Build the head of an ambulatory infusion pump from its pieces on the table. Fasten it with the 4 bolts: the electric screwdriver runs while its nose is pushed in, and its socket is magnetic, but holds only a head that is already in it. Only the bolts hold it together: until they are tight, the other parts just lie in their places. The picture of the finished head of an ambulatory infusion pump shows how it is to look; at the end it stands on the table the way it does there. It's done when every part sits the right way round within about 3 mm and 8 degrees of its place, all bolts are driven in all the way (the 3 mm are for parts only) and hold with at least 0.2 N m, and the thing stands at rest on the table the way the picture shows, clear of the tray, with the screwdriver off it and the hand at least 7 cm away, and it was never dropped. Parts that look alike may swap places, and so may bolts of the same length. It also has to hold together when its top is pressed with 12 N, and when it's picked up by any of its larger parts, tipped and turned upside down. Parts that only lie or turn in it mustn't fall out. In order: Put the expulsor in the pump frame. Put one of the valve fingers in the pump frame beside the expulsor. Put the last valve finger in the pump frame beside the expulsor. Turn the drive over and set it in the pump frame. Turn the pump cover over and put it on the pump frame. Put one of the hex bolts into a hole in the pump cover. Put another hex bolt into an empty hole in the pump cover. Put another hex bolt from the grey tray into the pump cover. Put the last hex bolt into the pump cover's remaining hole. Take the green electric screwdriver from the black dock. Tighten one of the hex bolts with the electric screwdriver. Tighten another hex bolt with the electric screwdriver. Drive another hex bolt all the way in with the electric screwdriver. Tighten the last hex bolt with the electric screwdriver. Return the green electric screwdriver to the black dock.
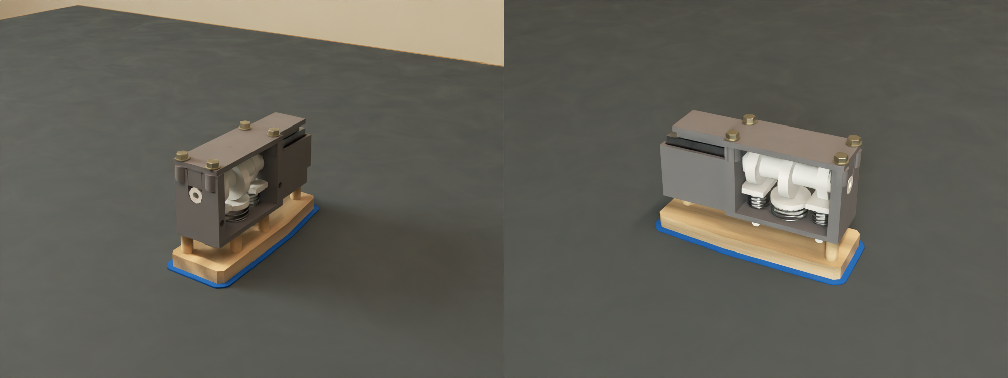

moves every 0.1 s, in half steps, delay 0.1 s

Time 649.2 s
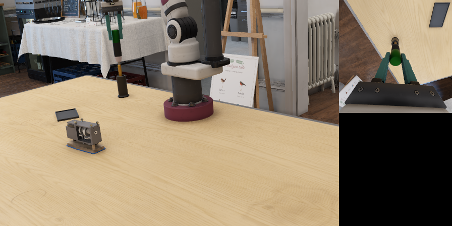C517 R440559717499600500403499478031

R478492403497506497500
R479504396498504496500
R481504395497504497500
R482502393499504499500
R482500393499504499500
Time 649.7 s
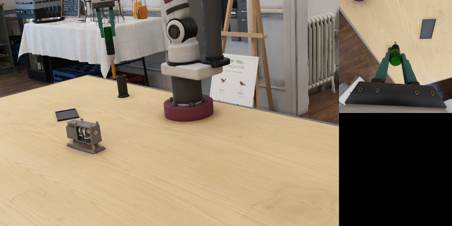C517 R435559690502600501402502482031

R479496393497504500500
R479492393
R481488395497502500500
R483486394497502500500
R483486394496502502500
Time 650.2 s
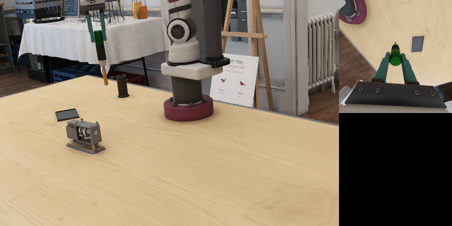C517 R431557663502600501401502484031

R486490394496502502500
R489496394496502499500
R490500393496502499500
R490500390497504500500
R492498389497504500500
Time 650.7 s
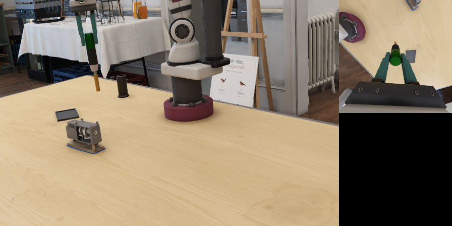C517 R428556638502600500401502486031

R495496391497504500500
R492492394497504500500
R485492399499506501500
R485490401499506501500
R489490397497506503500
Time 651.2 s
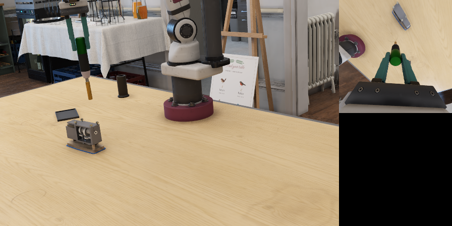C517 R426555610502600501400502490031

R494496401499506504500
R495508411499506504500
R498520432
R500528462497502500500
R499526486
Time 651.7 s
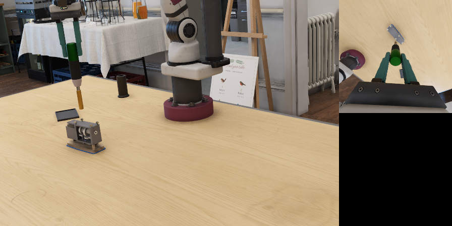C517 R425557588500600501400500494031

R500518497
R499510499
hold
R500500500
hold
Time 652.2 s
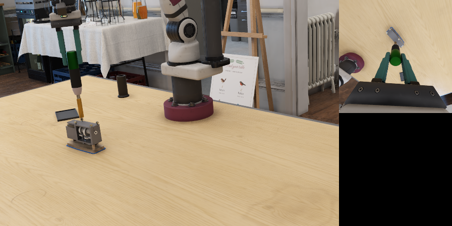C517 R425561587500600500400500495031

hold
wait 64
R500504500
R499508499
R499510499
R500508500
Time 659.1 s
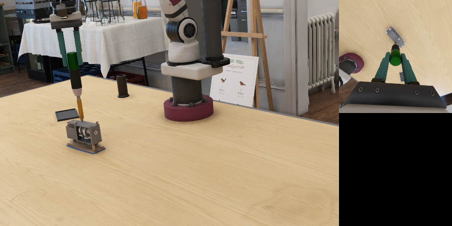C517 R425562587500600500400500495031

R499508501
R499508501
hold
hold
R500506500
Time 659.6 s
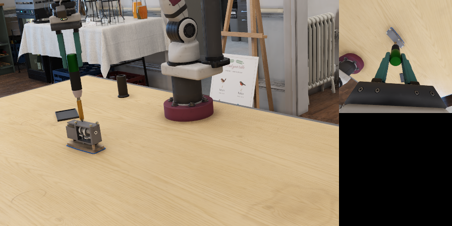C517 R425563587500600499400500495031

R500508500
hold
hold
R500508503
hold
